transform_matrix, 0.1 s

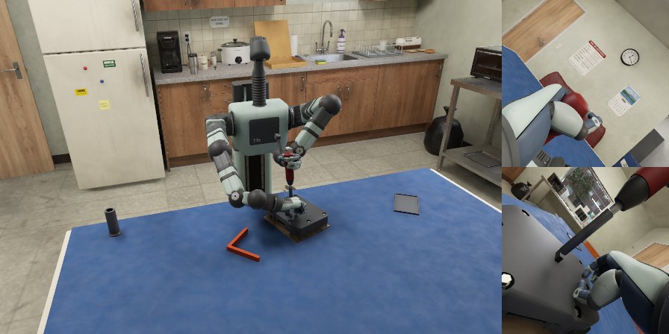R 590 -3 830, 0 47 -88, 0 88 47, 0, tips 14 30 91, 16 49 92, 5 37 62, -8 34 55. L 566 -54 1055, 68 -69 27, -70 -71 -7, 0, tips 19 -22 102, 17 -28 99, 4 -39 70, -9 -35 65. Base. Camera 1670 -461 1615, -87 22 -44, 26 97 -3
right matrix: -1.000 -0.001 -0.004 0.590 -0.003 0.884 0.468 -0.003 0.003 0.468 -0.884 0.830; gripper: 0.000; thumb: 0.014 0.030 0.091; index: 0.016 0.049 0.092; middle: 0.005 0.037 0.062; ring: -0.008 0.034 0.055
left matrix: -0.243 -0.696 0.676 0.566 0.138 -0.715 -0.686 -0.054 0.960 -0.074 0.270 1.055; gripper: 0.000; thumb: 0.019 -0.022 0.102; index: 0.017 -0.028 0.099; middle: 0.004 -0.039 0.070; ring: -0.009 -0.035 0.065
base: 0.000 0.000 0.000

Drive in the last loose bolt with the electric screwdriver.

right matrix: -1.000 -0.002 -0.003 0.590 -0.003 0.884 0.468 -0.003 0.002 0.468 -0.884 0.831; index: 0.015 0.049 0.092; middle: 0.005 0.037 0.061
left matrix: -0.239 -0.697 0.676 0.557 0.136 -0.713 -0.688 -0.090 0.961 -0.072 0.266 1.057; gripper: 0.001; thumb: 0.017 -0.043 0.096; index: 0.022 -0.007 0.081; middle: 0.005 -0.036 0.061; ring: -0.009 -0.033 0.055
